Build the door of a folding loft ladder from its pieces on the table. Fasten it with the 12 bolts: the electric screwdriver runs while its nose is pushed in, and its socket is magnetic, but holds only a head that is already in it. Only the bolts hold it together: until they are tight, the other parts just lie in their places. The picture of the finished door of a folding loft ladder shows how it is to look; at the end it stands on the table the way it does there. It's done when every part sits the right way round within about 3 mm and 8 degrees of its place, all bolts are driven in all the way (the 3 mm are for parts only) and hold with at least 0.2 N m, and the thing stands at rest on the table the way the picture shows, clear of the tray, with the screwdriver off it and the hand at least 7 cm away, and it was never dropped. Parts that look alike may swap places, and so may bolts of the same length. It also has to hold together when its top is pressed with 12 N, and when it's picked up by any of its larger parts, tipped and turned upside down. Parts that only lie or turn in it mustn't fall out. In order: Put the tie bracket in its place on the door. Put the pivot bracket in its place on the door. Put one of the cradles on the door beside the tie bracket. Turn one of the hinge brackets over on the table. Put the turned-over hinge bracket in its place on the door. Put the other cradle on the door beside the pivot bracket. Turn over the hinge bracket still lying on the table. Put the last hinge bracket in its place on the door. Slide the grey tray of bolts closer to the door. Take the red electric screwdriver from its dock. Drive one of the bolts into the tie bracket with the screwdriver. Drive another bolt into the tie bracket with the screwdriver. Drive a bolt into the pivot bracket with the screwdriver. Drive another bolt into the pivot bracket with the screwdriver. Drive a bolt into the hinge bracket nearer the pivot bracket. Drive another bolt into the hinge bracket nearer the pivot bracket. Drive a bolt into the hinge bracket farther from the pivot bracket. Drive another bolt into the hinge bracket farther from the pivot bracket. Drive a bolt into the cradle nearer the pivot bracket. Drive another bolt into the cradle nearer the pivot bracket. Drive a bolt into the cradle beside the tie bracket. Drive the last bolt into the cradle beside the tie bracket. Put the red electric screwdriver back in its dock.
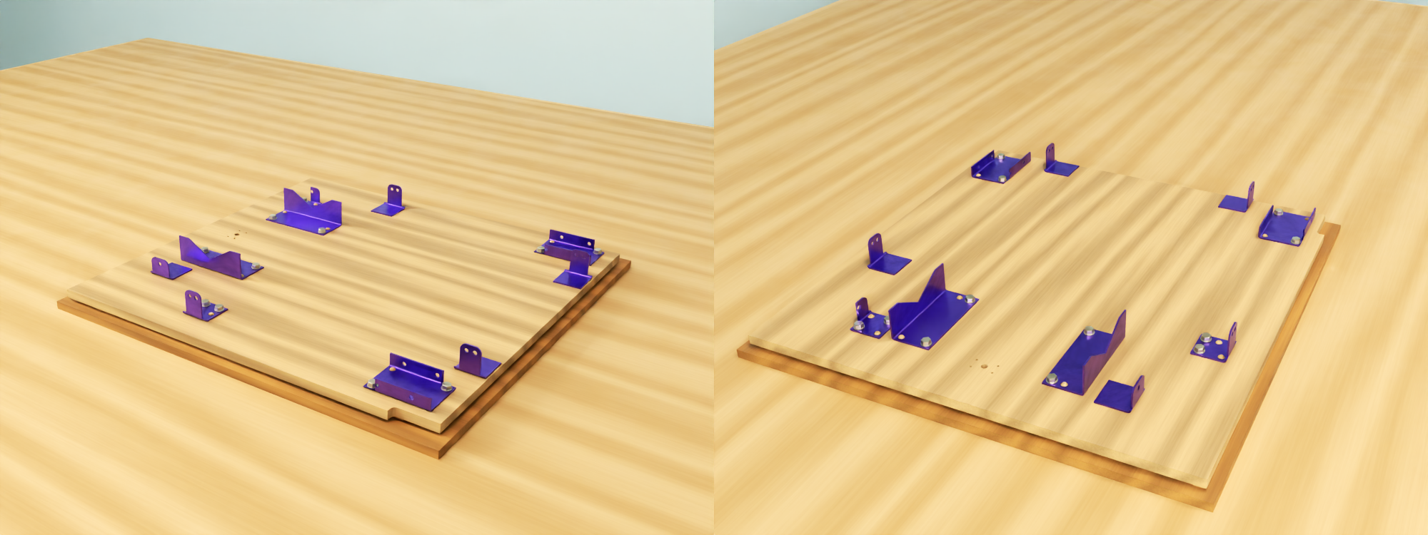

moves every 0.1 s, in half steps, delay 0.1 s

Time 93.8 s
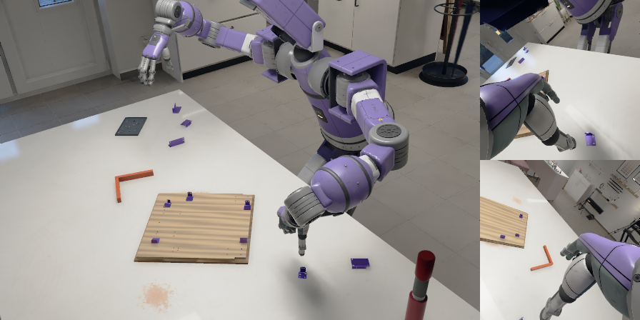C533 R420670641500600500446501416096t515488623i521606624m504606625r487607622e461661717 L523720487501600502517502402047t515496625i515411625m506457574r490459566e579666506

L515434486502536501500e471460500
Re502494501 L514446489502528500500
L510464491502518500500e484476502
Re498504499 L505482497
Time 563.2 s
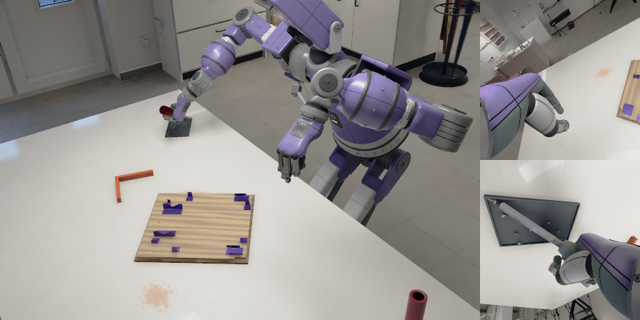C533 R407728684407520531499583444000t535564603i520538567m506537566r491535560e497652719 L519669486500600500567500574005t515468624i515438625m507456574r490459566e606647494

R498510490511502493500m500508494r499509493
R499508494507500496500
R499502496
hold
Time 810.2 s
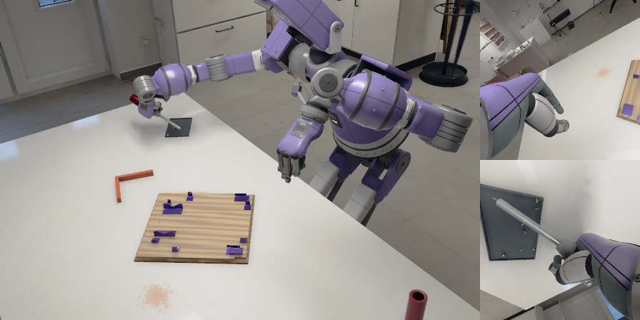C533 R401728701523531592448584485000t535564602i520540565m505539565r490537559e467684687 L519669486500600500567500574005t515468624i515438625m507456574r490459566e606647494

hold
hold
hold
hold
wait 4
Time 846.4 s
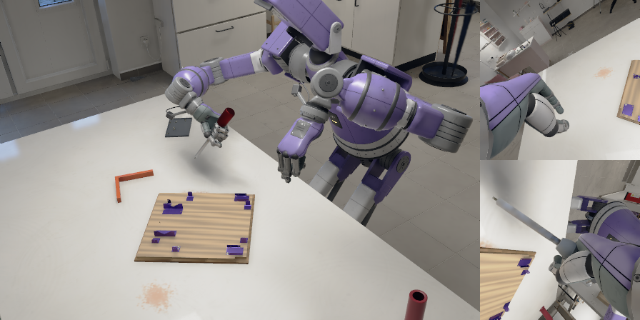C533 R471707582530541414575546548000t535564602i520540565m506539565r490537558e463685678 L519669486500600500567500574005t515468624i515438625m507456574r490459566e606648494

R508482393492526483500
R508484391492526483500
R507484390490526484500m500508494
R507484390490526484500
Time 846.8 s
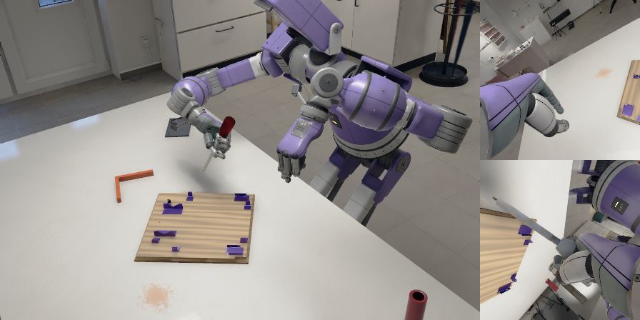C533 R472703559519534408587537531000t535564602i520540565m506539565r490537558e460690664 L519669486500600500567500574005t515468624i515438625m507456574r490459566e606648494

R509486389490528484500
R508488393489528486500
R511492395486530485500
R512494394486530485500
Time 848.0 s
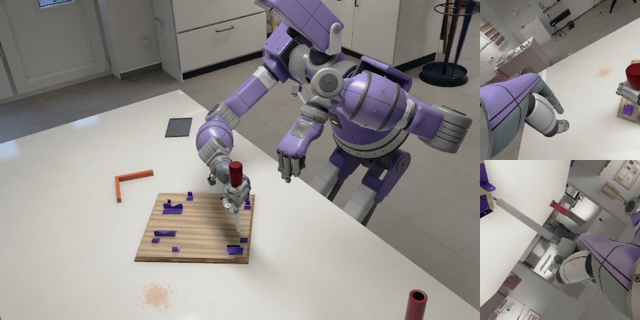C533 R479702496469507405595505470000t535564602i520540565m505539565r490537558e472704621 L519669486500600500567500574005t515468624i515438625m507456574r490459566e606648494

R498522490
R497514497500502500500
R498506499
hold
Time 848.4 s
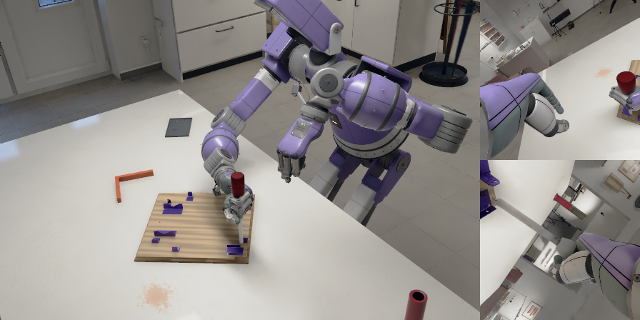C533 R479706492465504406594504466000t535564602i520540565m505539565r490537558e476708618 L519669486500600500567500574005t515468624i515438625m507456574r490459566e606648494

Rm500508494
hold
hold
R500500500
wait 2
Rm501508495
hold
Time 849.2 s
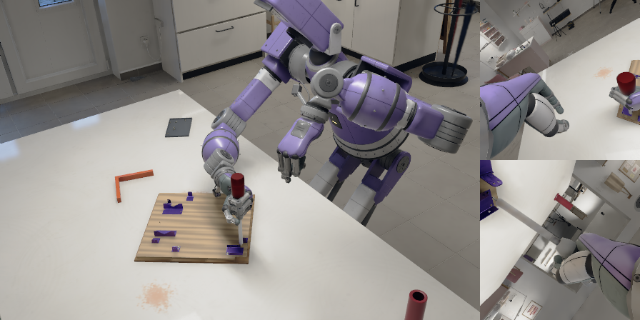C533 R479706492465504406594504465000t535564602i520540565m505539565r490537558e476708618 L519669486500600500567500574005t515468624i515438625m507456574r490459566e606648494

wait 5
Rm499508495
Ri500506493
hold
hold
R500502500501500498500
R500506500
R500510502500500498500
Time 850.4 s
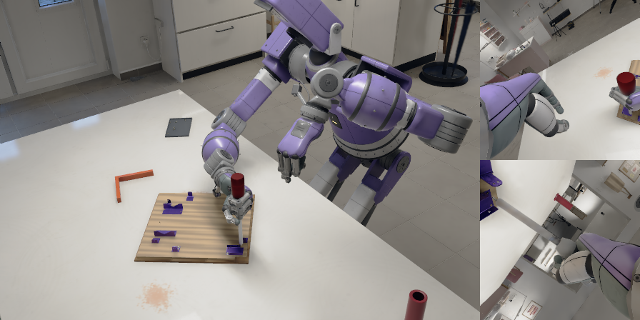C533 R479707492465504406594504465000t535564602i520540565m505539565r490537558e476708618 L519669486500600500567500574005t515468624i515438625m507456574r490459566e606648494

R500508502
R500506500
hold
R502504500i501506493
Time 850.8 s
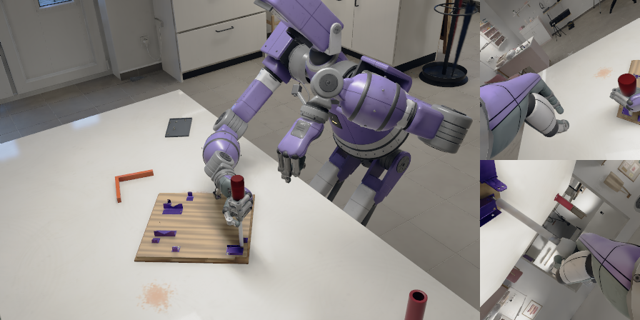C533 R479708492465504406594503465000t535564602i520540565m505539565r490537558e478710619 L519669486500600500567500574005t515468624i515438625m507456574r490459566e606648494

hold
R500504500
hold
R500502500m501508494
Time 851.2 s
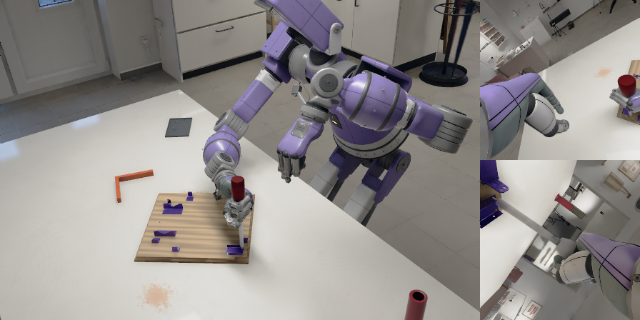C533 R479709492465504406594503465000t535564602i520540565m505539565r490537558e478710618 L519669486500600500567500574005t515468624i515438625m507456574r490459566e606648494

R500500500
hold
hold
hold
hold
Rm499508495
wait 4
R500506500
R500516500
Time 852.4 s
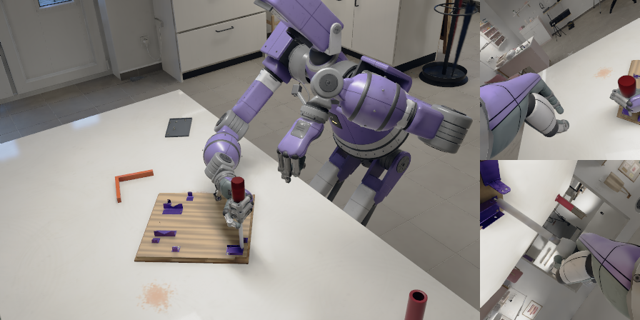C533 R479710492465504406594503465000t535564602i520540565m505539565r490537558e478710618 L519669486500600500567500574005t515468624i515438625m507456574r490459566e606648494

R500522500
R500526500
R500518500502500500500
R500516502
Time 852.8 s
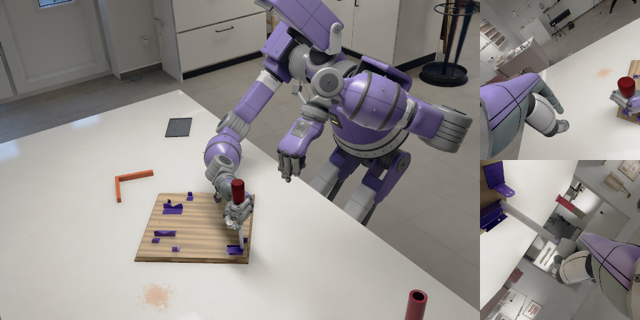C533 R479711492465504406594503465000t535564602i520540565m505539565r490537558e480711618 L519669486500600500567500574005t515468624i515438625m507456574r490459566e606648494

R500514502m501508495
hold
hold
R501512504
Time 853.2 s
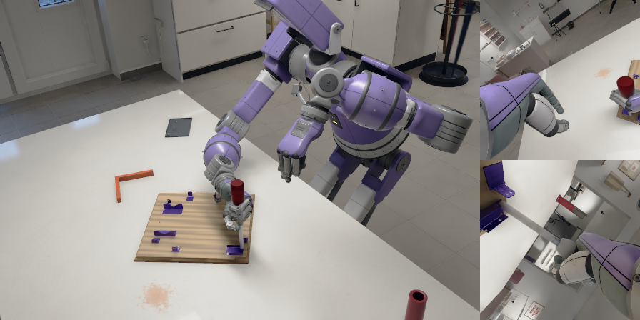C533 R479711492465506406594503465000t535564602i520540565m506539565r490537558e479710618 L519669486500600500567500574005t515468624i515438625m507456574r490459566e606648494

hold
Ri501507494r500507496
R502512501
hold
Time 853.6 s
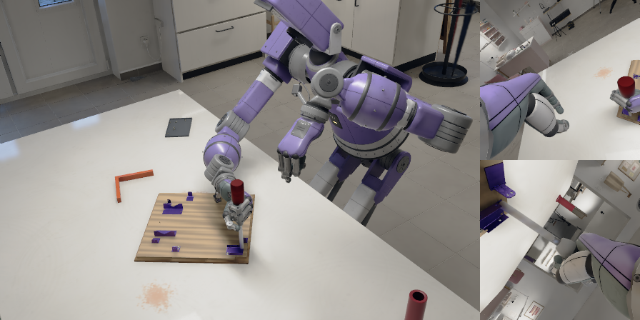C533 R479712492465505406594503465000t535564602i520540565m506539565r490537558e479711618 L519669486500600500567500574005t515468624i515438625m507456574r490459566e606648494

Rr500507495
hold
hold
R501514504m500508494
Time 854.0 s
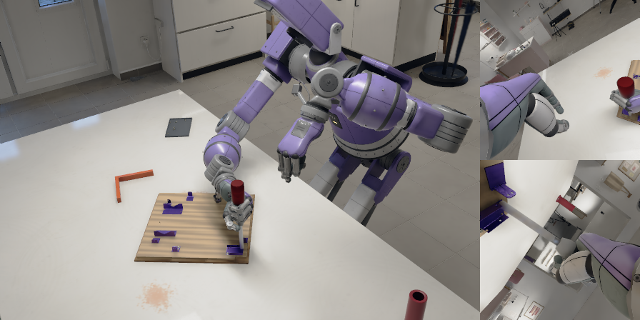C533 R479712492465505406594503465000t535564602i520540566m506539565r491538559e479711618 L519669486500600500567500574005t515468624i515438625m507456574r490459566e606648494

hold
Ri501506493
R502512501
Rr499507495
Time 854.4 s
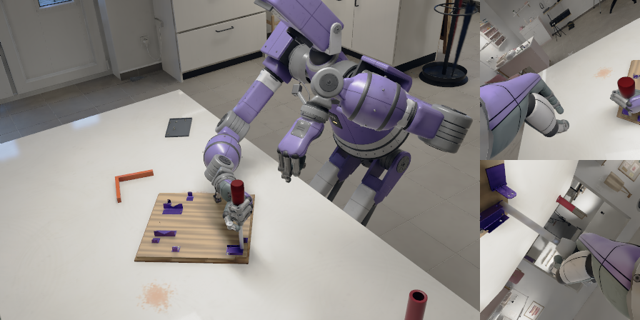C533 R479712492465505406594503465000t535564602i520540566m506539565r491537559e479711618 L519669486500600500567500574005t515468624i515438625m507456574r490459566e606648494

R502512501m499508494
Ri500506493
hold
R500514502
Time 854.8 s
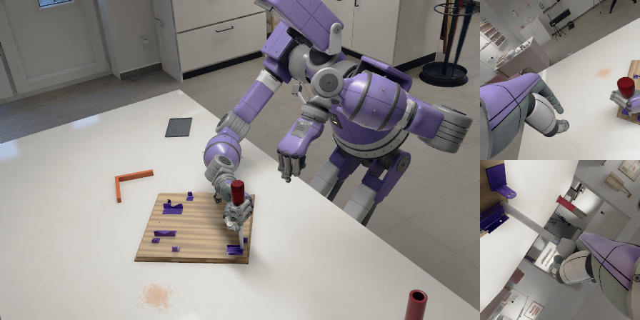C533 R479712492465505406594503465000t535564602i520540565m505539565r490537559e479711618 L519669486500600500567500574005t515468624i515438625m507456574r490459566e606648494

hold
hold
Rm501508495
Ri501506493
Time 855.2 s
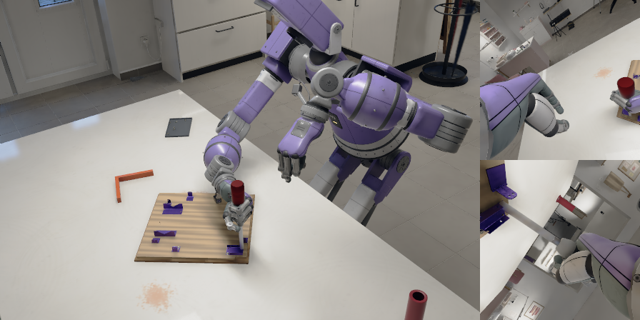C533 R479712492465505406594503465000t535564602i520540565m505539565r490537559e479711618 L519669486500600500567500574005t515468624i515438625m507456574r490459566e606648494

hold
Rr500507494
hold
Rm500508494
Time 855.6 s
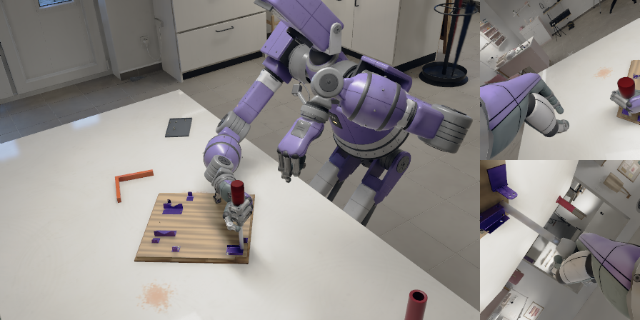C533 R479712492466505406594503466000t535564602i520540565m506539565r490537559e480711618 L519669486500600500567500574005t515468624i515438625m507456574r490459566e606648494

hold
Re485492508
hold
hold
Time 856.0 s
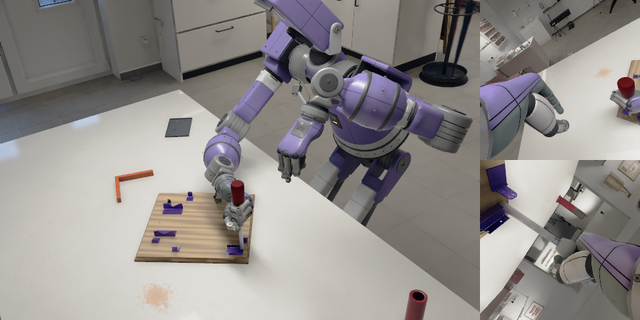C533 R479712492465505406594503466000t535564602i520540565m506539565r490537558e478710618 L519669486500600500567500574005t515468624i515438625m507456574r490459566e606648494

Rr499507495
hold
hold
hold
hold
hold
hold
hold
hold
Ri501506493
hold
hold
hold
hold
hold
hold
hold
hold
hold
hold
hold
Rm500508495
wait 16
Rr500507496
hold
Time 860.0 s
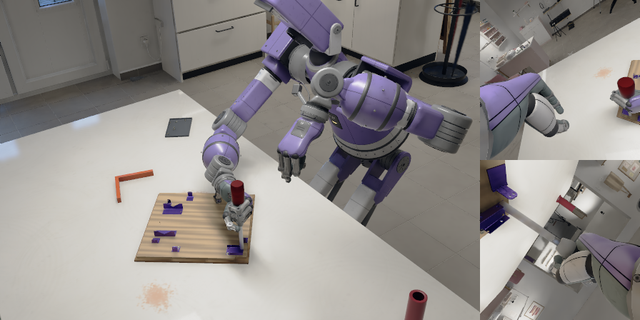C533 R479712492465505406594503465000t535564602i520540565m505539565r490537558e477709618 L519669486500600500567500574005t515468624i515438625m507456574r490459566e606648494

hold
hold
hold
hold
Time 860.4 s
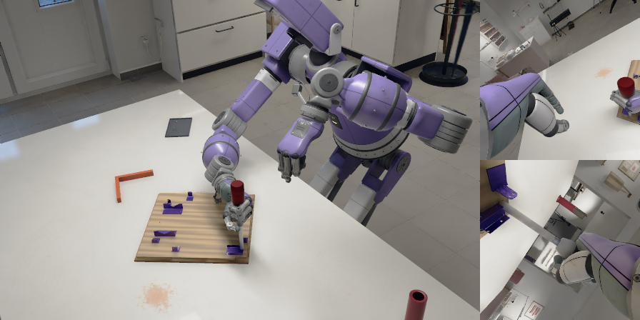C533 R479712492465505406594503465000t535564602i520540565m505539565r490537559e477709618 L519669486500600500567500574005t515468624i515438625m507456574r490459566e606648494

hold
hold
hold
Rr499507495
hold
hold
Ri500507493
hold
hold
Rr500507495
hold
hold
hold
hold
Ri501506493
hold
hold
hold
hold
hold
Ri501506493m500508494
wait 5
R502498501r499507494
R500458502
R499430506
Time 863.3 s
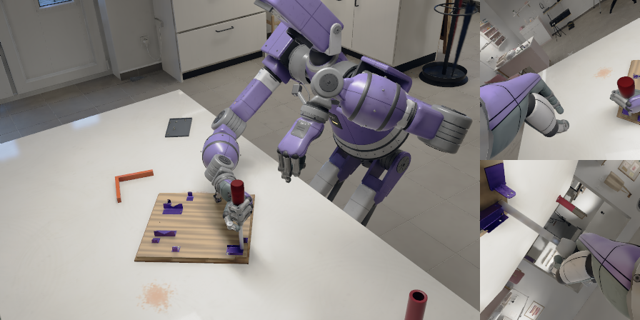C533 R479711492465506406594503465000t535564602i520540565m505539565r490537558e476708618 L519669486500600500567500574005t515468624i515438625m507456574r490459566e606648494

R496432517498504500500r499507495
R491470533502506500500e452444532
R483488543502508500500
R482488547502508501500e466466547
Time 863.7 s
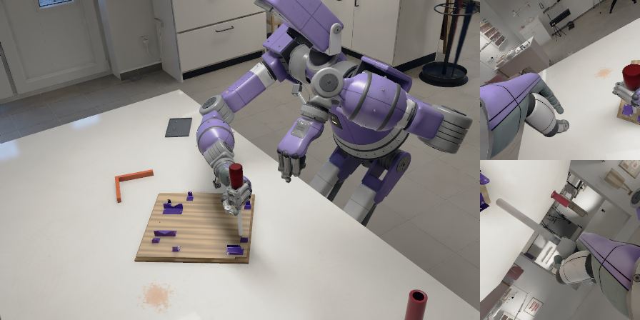C533 R477701496462505407593503463000t535564602i520540565m506539565r490537558e467698622 L519669486499600500567500574005t515468624i515438625m507456574r490459566e606648494

R483488551502508501500
R480490564504510499500
R469488587506516499500
R462488601506518501500e517548591
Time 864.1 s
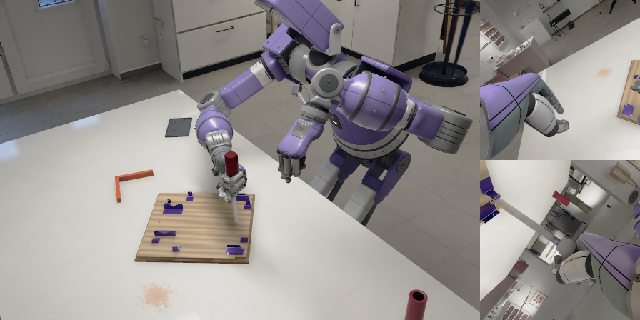C533 R473699509456506410590504457000t535564602i520540565m506539565r490537558e464699633 L519669486500600500567500574005t515468624i515438625m507456574r490459566e606648494

R460490604504520501500e513530593
R460492602504520501500m500508495
R460494602506520499500
R460498602506518499500e516498595
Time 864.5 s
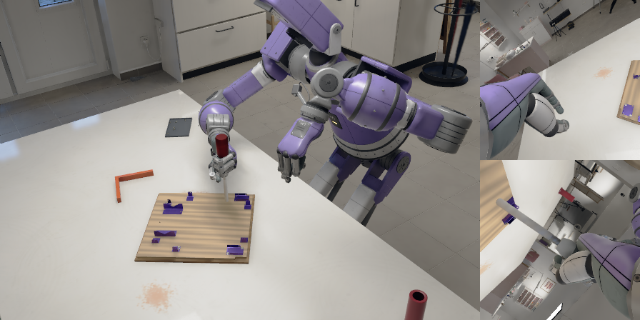C533 R464697531444509417583507445000t535564602i520540565m506539565r490537558e467706653 L519669486499600500567500574005t515468624i515438625m507456574r490459566e606648494

R462498601506518499500
R463500599506520501500i501507494e520482594
R463500599506520501500
R461500599504518499500
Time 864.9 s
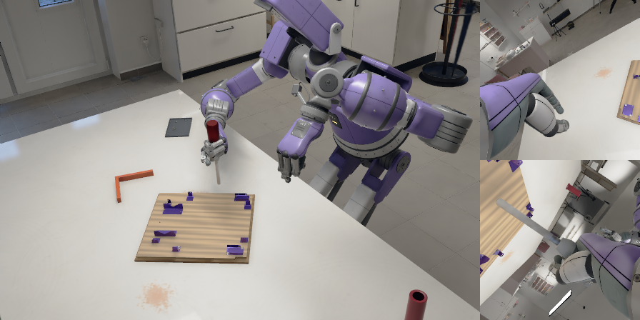C533 R456697553434511426575509434000t535564602i521540565m506539565r490537558e471705673 L519669486499600500567500574005t515468624i515438625m507456574r490459566e606648494

R458500602505518497500e527454598
R456502605506518499500m499508495
R458502602506520499500e534434593
R462504595504518499500
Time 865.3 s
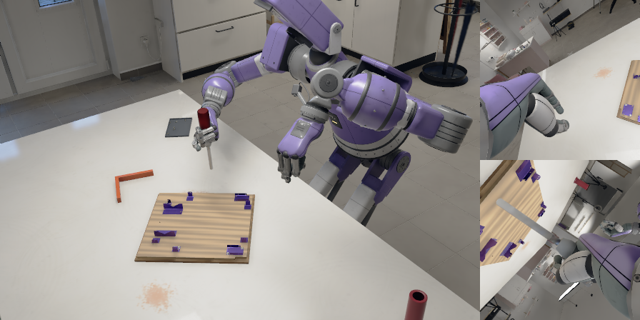C533 R447697574425514435566511426000t535564602i521540565m505539565r490537558e477695693 L519669486500600500567500574005t515468624i515438625m507456574r490459566e606648494

R468502583504516499500i500506493
R469502577504514499500m500508495
R475502567503514497500r500507496
R478504556503512497500
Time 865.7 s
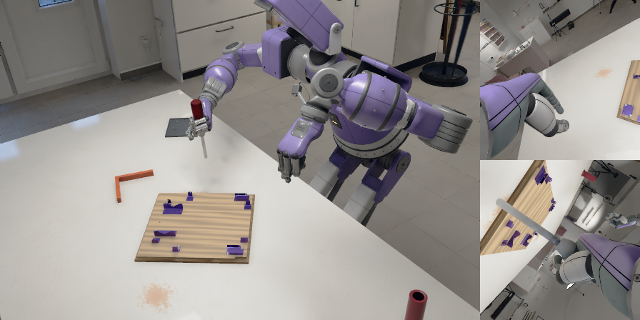C533 R440698592419516444558513420000t535564602i520540565m505539565r490537558e484681708 L519669486499600500567500574005t515468624i515438625m507456574r490459566e606648494

R481504552504510499500
R479502552504510499500
R479504558504510499500
R476504565503512497500r499507495e546490528
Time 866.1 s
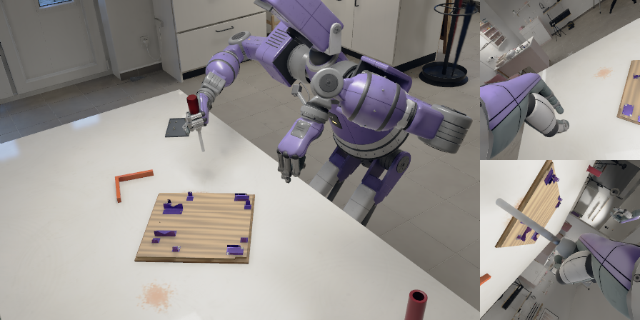C533 R437698603415517450553514416000t535564602i520540565m505539565r490537559e490674714 L519669486500600500567500574005t515468624i515438625m507456574r490459566e606648494

R475506569503514497500
R478502563502512500500m501508495
R481502558502510500500
R480502554504510499500e530478516
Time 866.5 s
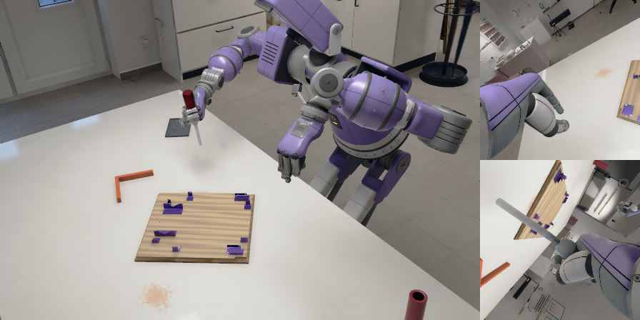C533 R432700616412519457546515412000t535564602i520540565m506539565r490537559e499670719 L519669486500600500567500574005t515468624i515438625m507456574r490459566e606648494

R481502550504510499500m500508494e538514512
R479502558501510498500 Le502496500
R473506580501512498500
R468510594501514498500
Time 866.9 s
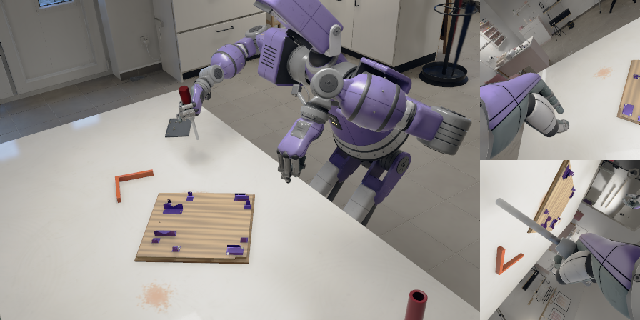C533 R427700628409520464539517410000t535564602i520540565m506539565r490537559e506671722 L519669486499600500567501574005t515468624i515438625m507456574r490459566e606649494

R466520602503518495500
R465514598503518497500
R462514601505518497500i501506493
R465514598505518497500
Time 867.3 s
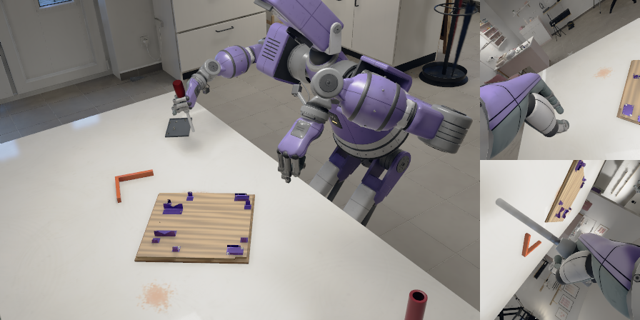C533 R420704650405522476528518406000t535564602i520540565m506539565r490537558e519681723 L519669486500600500567500574005t515468624i515438625m507456574r490459566e606648494

R466514600505518495500
R467516604505518495500
R468516602503518497500m499508495
R467518598503518497500
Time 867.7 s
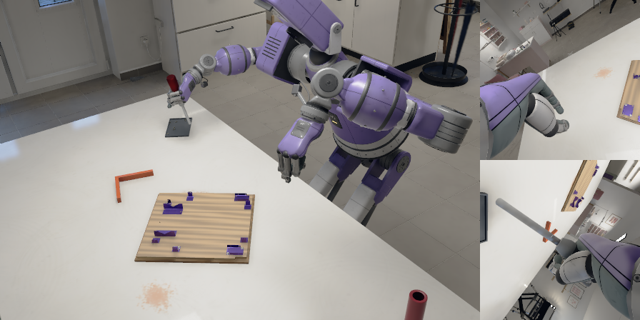C533 R413707672404525488517521404000t535564602i520540565m506539565r490537558e523685722 L519669486500600500567500574005t515468624i515438625m507456574r490459566e606648494

R467518598503518495500
R468518594503516495500
R470520585503516495500
R475520569501512498500m500508495r500507495
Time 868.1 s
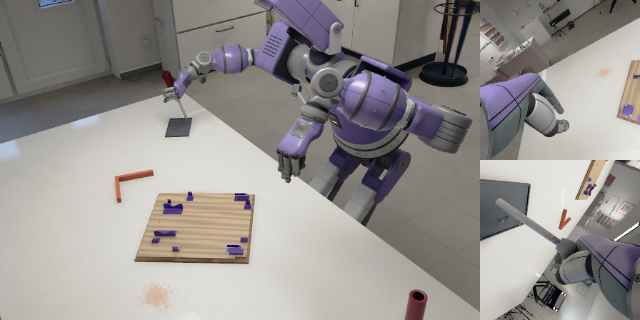C533 R406711692404527500506522403000t535564602i520540565m505539565r490537558e523687721 L519669486500600500567500574005t515468624i515438625m507456574r490459566e606648494

R481520552501510498500
R489518531501506498500
R495512513501504498500
R497506505r499507495
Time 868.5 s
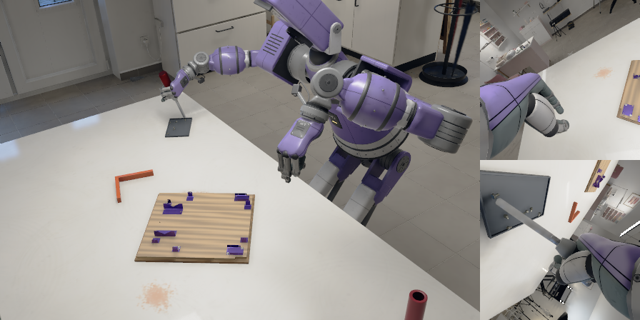C533 R402716702404528506501523403000t535564602i520540565m505539565r491537558e520689720 L519669486500600500567500574005t515468624i515438625m507456574r490459566e606648494

R499502502
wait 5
Rm501508495
hold
hold
Rm500508495
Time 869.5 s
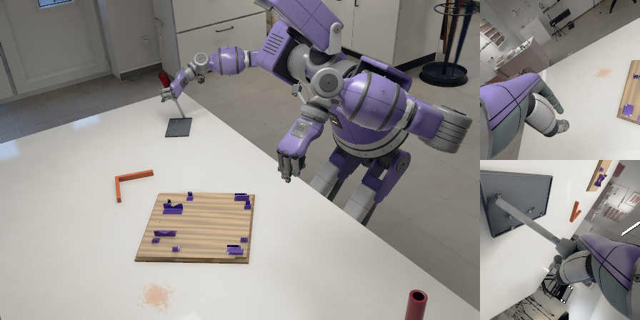C533 R402716702404528507500523403000t535564602i520540565m506539565r490537558e520689720 L519669486500600500567500574005t515468624i515438625m507456574r490459566e606648494

hold
hold
hold
Ri500507494r499507495
Rm499508495
hold
hold
hold
Ri501506493
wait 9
Rm501508495
hold
hold
hold
R505498503496500501500
R510496508491500504500
